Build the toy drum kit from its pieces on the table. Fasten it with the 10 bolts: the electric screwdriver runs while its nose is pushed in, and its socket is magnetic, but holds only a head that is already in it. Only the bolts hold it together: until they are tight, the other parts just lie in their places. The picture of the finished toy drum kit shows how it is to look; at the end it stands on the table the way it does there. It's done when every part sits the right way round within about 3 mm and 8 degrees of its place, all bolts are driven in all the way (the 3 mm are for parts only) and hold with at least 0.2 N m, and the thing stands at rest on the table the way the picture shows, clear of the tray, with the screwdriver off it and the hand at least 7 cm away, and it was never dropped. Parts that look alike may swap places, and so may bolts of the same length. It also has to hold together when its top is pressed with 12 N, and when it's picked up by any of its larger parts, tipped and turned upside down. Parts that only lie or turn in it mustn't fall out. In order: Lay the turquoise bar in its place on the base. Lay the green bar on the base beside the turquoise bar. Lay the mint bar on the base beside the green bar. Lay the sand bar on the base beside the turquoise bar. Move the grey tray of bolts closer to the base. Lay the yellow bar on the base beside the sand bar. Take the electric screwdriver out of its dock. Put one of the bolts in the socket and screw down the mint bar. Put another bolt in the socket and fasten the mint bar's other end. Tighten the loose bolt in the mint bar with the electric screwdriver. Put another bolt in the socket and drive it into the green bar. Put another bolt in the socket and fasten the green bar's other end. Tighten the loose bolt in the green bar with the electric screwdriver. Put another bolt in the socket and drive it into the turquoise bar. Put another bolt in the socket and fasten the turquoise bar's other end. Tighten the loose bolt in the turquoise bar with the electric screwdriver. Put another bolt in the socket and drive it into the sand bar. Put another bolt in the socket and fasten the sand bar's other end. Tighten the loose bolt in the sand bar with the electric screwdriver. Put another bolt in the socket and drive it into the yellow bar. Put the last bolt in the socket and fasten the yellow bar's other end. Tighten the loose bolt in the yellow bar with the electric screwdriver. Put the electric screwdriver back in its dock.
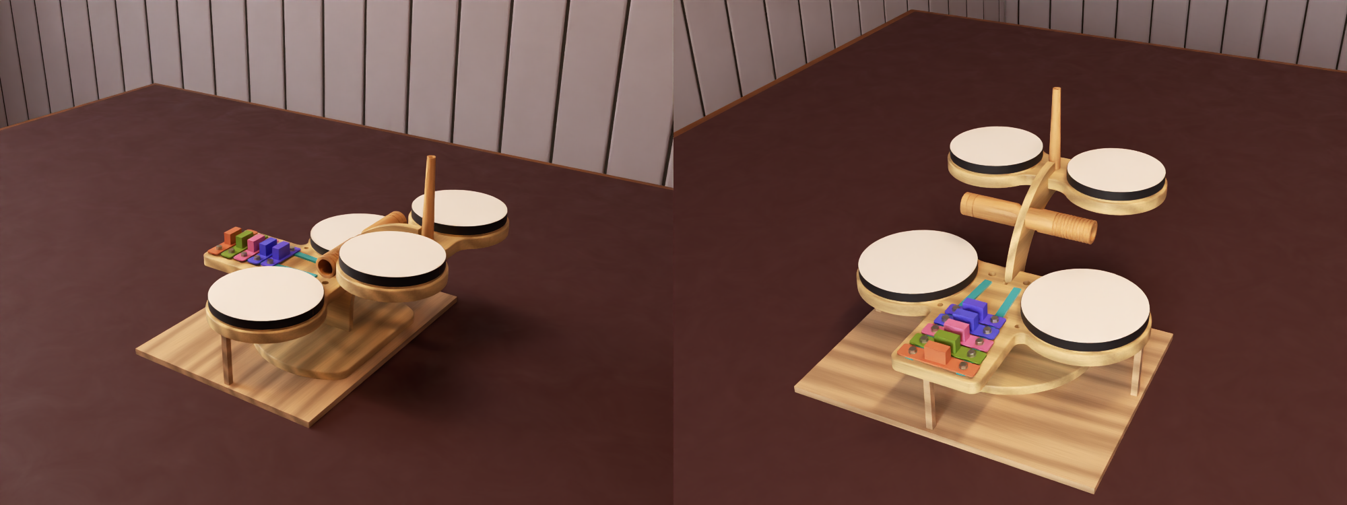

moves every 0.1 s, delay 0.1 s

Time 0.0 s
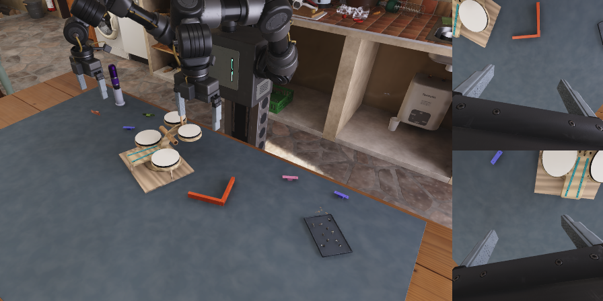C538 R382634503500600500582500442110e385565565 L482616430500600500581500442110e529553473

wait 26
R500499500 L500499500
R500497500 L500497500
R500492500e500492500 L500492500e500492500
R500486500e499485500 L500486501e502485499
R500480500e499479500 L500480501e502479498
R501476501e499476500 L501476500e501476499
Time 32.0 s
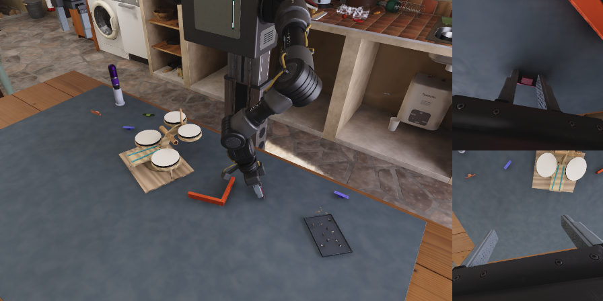C538 R382582503500600500582500442110e385512565 L531704449534594503492499600032e548593442

L500500501500500500495
hold
L500500500500500500495
L500500500
L500500500500500500495
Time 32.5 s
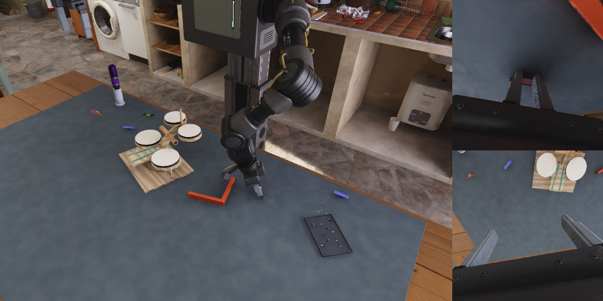C538 R382582503500600500582500442110e385512565 L531704449534594503492499600018e548593442

hold
L500500500500500500495
hold
L500500500500500500504
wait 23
L500498500498500503500
L500495500497499507500
L502491500495497513500
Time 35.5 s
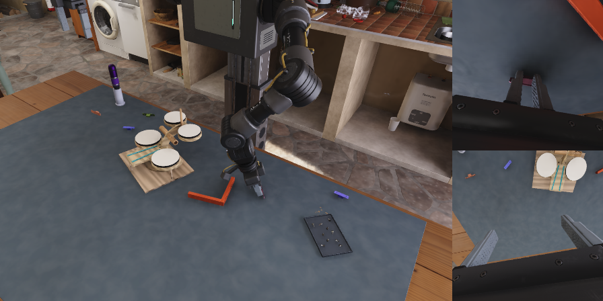C538 R382582503500600500582500442110e385512565 L531703449531595502492501600017e551592442

L502488500493496517500
L502489501492496521500
L501493501491496524500
L502497501491495525500
L502498501491495526500
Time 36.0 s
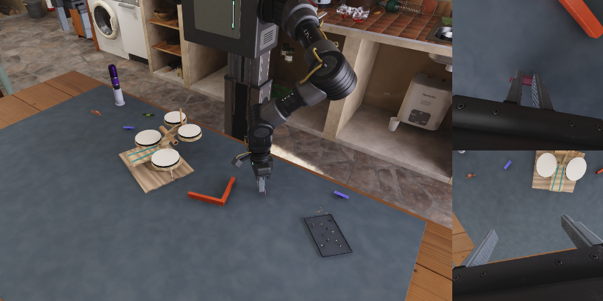C538 R382582503500600500582500442110e385512565 L531699449499600490483510598017e581588445

L502498501492495526500
L503497501493495527500
L503497500493495527500
L504497499492496527500
L504498499492496527500
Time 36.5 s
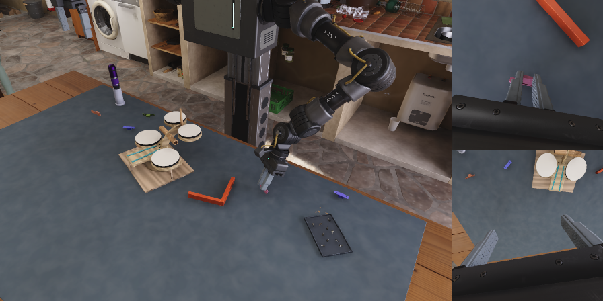C538 R382582503500600500582500442110e385512565 L532698450459588476469511594017e607591460

L504499500493496527500
L504499500494497527500
L504499500494498527500
L503500500494498524500
L502501501495498521500
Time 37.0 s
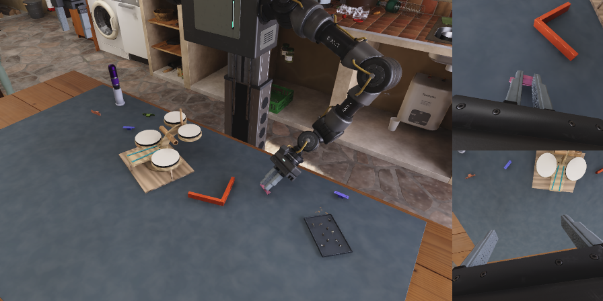C538 R382582503500600500582500442110e385512565 L534697449427558465460504592017e611602467

L501503502497499515500
L501505502498500509500
L500507501499500504500
L500509501500500502514
L501508501500500501513
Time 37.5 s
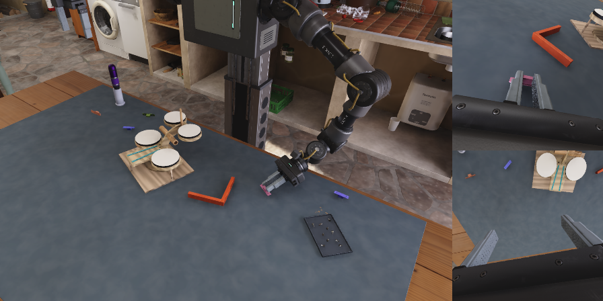C538 R382582503500600500582500442110e385512565 L535699449418542462458500591017e609611470

L500504500
hold
hold
hold
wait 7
L500499500500500499500
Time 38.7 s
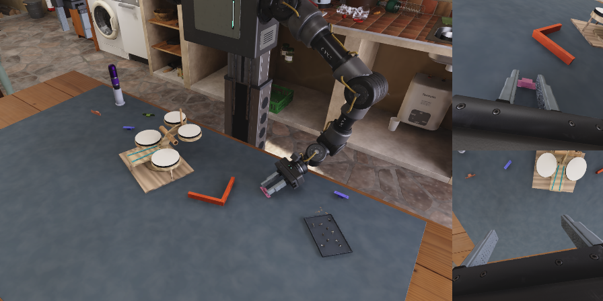C538 R382582503500600500582500442110e385512565 L535700449417542462458500591030e608612470

L500497500502500495500
L500494500504500491500
L500492500506500487500
L501491500508500483505
L501494501510500479500e507462489
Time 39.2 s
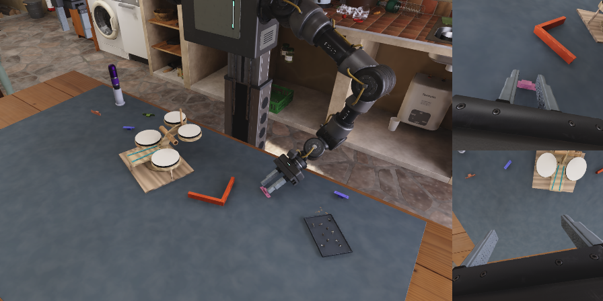C538 R382582503500600500582500442110e385512565 L535698449426558465458500591030e612601467

L502496502511500477500
L502499502511500477500
L503499502511501477500
L502499502512501476500
L501498501512500476503
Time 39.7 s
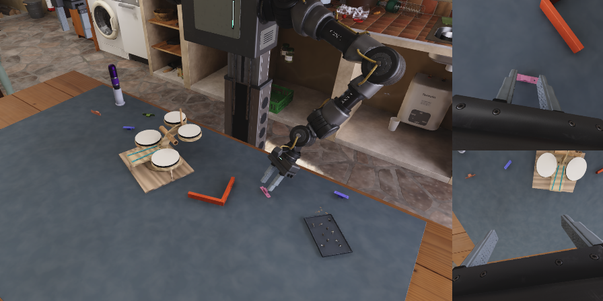C538 R382582503500600500582500442110e385512565 L536697451455587480459500591035e610588461

L501499500511500476500
L502499499511500476500
L502499499510500478500e452495471
L501499500509500481500
L501500500506499485500
